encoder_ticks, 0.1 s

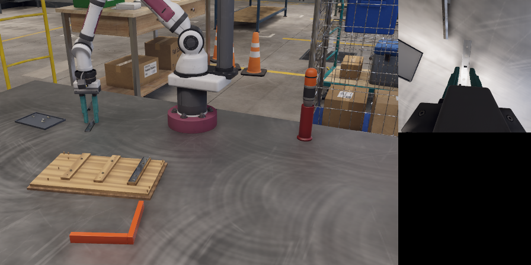R joints 65 39 118 -7 27 84, 146 -317 778, 0 0 -100, -41 91 0, 24. Camera 1176 582 1318, -82 -39 -41, -42 91 -1
2789,2486,3393,1967,2355,3001,24

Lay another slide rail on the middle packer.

2789,2488,3393,1968,2353,3001,0
